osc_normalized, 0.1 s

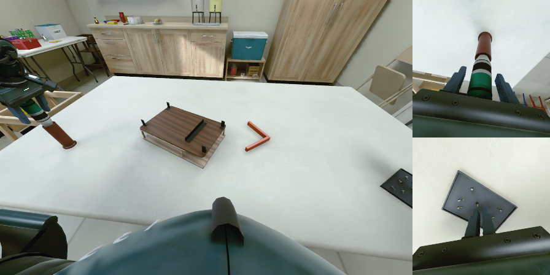R 374 -632 36, 0 0 -100, -97 23 0, 7. L 441 637 161, 0 34 -94, -100 0 0, 62. Base. Head 6 45. Camera 110 9 439, 70 7 -71, 10 -99 0

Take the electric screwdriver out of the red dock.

[0.000, 0.000, 0.000, 0.000, 0.000, 0.000, 0.84, 0.003, 0.001, -0.005, 0.000, 0.000, 0.000, -0.12, 0.000, 0.000, 0.000, 0.000, 0.000]
